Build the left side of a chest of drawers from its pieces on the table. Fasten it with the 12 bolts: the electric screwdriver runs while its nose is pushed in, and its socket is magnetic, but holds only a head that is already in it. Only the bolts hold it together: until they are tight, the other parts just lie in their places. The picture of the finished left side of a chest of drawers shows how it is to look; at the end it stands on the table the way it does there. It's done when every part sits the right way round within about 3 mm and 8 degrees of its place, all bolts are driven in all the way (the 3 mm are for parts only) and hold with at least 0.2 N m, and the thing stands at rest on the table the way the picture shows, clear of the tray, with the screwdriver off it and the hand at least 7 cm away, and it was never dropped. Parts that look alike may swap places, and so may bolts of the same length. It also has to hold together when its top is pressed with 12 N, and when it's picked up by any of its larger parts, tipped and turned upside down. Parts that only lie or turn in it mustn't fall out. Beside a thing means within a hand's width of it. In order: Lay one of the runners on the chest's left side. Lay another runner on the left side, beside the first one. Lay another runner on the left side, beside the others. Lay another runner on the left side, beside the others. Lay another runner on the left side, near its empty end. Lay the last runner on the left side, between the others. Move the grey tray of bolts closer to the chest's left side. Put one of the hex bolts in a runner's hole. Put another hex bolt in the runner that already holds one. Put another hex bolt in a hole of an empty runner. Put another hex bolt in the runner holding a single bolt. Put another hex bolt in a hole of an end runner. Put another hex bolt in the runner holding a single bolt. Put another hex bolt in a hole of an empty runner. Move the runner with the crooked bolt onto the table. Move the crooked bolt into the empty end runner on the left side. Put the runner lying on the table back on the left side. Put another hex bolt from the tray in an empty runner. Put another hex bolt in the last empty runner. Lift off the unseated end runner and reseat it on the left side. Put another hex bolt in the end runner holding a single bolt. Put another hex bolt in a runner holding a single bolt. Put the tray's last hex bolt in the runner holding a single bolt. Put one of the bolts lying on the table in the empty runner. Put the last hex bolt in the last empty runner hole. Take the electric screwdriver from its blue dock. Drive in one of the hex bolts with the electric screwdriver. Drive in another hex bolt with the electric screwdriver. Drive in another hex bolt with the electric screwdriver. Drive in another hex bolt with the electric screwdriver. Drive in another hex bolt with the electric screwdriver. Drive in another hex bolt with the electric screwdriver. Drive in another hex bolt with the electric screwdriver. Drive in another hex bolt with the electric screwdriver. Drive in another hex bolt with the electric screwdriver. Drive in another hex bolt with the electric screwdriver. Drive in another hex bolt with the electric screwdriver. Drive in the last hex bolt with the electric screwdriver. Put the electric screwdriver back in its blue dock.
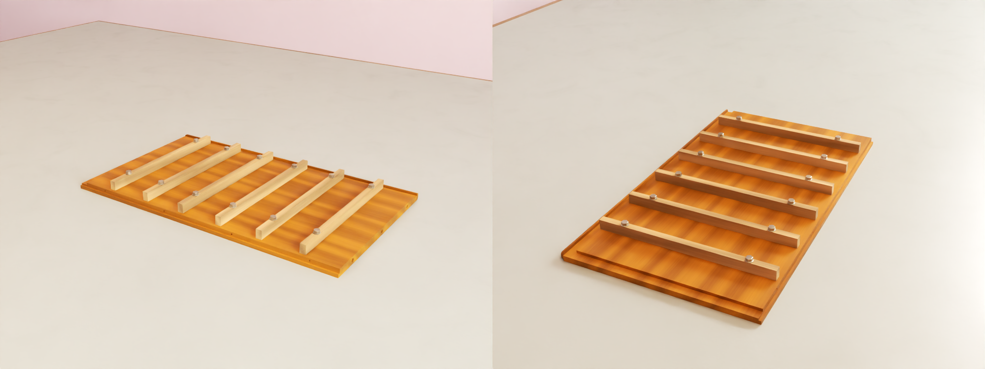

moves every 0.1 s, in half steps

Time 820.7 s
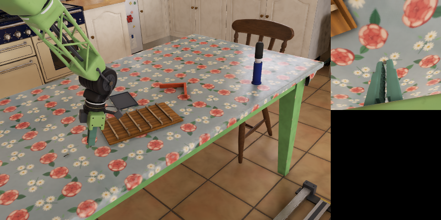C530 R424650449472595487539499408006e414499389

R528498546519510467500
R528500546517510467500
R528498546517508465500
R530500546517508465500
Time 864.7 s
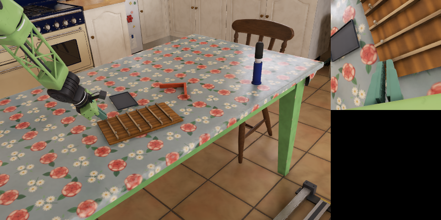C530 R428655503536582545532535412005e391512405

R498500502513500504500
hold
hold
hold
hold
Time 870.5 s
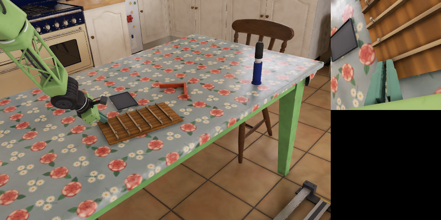C530 R428658504535580549531539413005e392515406

hold
hold
hold
R500506500
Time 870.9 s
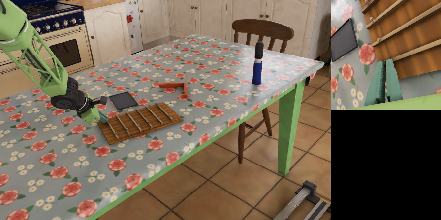C530 R428658504535580549531539413005e392515406

hold
hold
hold
hold
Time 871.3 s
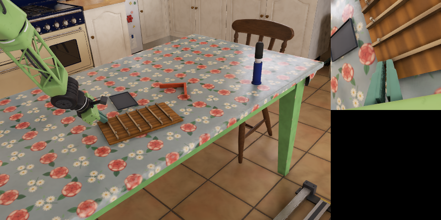C530 R428658504535580549531539413005e392515406

hold
hold
hold
hold
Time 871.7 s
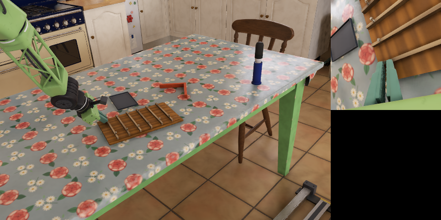C530 R428658504535580549531539413005e392515406

hold
hold
hold
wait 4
R498504500
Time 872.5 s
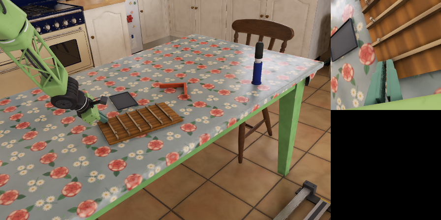C530 R428658504535580549531539413005e392515406

R498500500
hold
hold
hold
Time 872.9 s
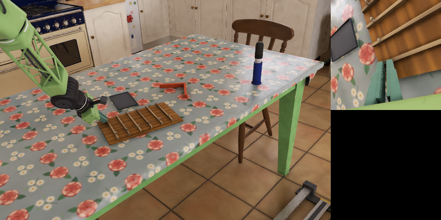C530 R428658504535580548531539413005e392514406

hold
hold
R500502500500500500514
R500502500500500500506
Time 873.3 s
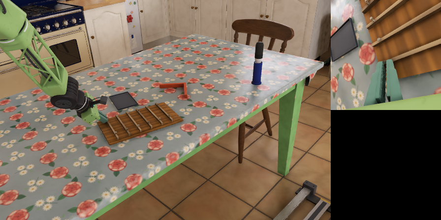C530 R428658504535580549531539413008e392514406

hold
R502504500
hold
hold
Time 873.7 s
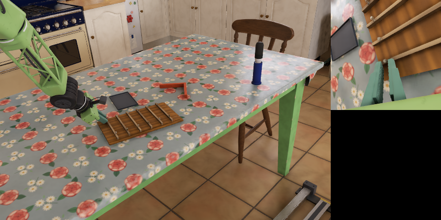C530 R427658504535580549531539413011e392514406

hold
hold
hold
hold
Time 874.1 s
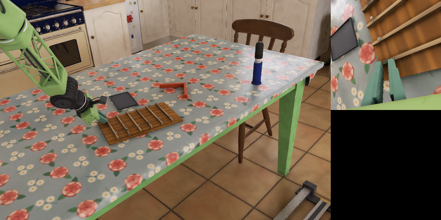C530 R427658504535580549531539413011e392514406

hold
hold
hold
hold
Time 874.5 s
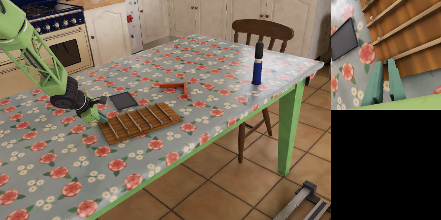C530 R427658504535580549531539413011e392514406

hold
hold
hold
hold
hold
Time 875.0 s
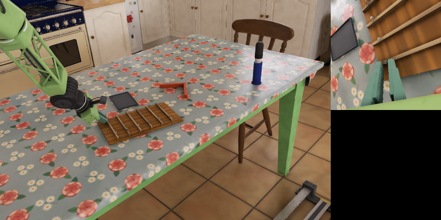C530 R427658504535580549531539413011e392514406

hold
hold
hold
hold
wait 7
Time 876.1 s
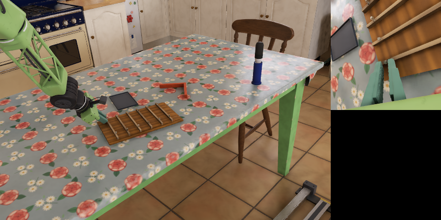C530 R427658504535580549531539413011e392514406

hold
hold
hold
hold
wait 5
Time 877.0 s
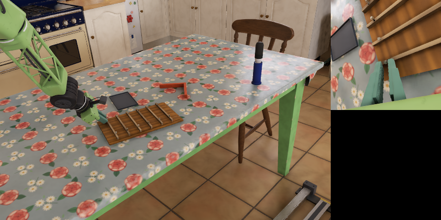C530 R427658504535580549531539413011e392514406

hold
hold
hold
hold
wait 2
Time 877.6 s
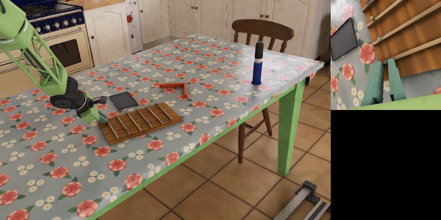C530 R427658504535580549531539413011e392514406

hold
hold
hold
hold
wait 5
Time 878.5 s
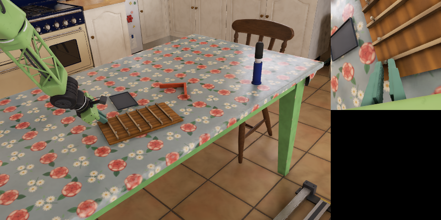C530 R427658504535580549531539413011e392514406

hold
hold
hold
hold
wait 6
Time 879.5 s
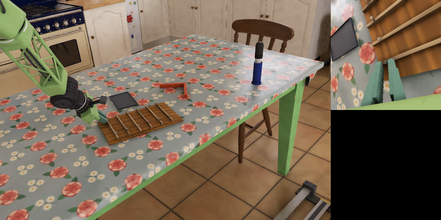C530 R427658504535580549531539413011e392514406

hold
hold
hold
hold
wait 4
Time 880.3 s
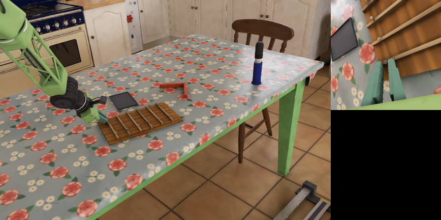C530 R427658504535580549531539413011e392514406

hold
hold
hold
hold
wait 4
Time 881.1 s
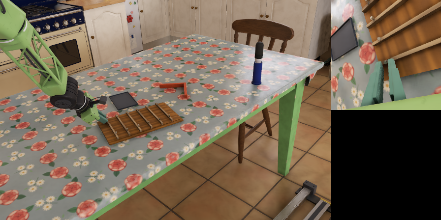C530 R427658504535580549531539413011e392514406

hold
hold
hold
hold
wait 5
